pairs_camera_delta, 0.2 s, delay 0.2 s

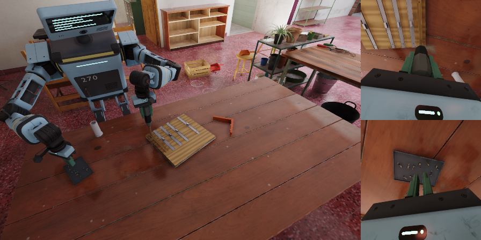R -542 213 849, 3 75 66, -95 -18 25, 10. L -178 -30 917, 3 75 66, -91 29 -29, 34. Base. Camera 766, -3 -75 -66

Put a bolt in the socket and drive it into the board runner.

R: position x=-1 y=+10 z=+9 rotation rx=-0.2 ry=+1.2 rz=+0.9 grip=+3 | L: position x=+0 y=+3 z=+3 rotation rx=+0.0 ry=+0.0 rz=+0.1 grip=-34 | base forward=+0 left=+0 turn_left=+0.0
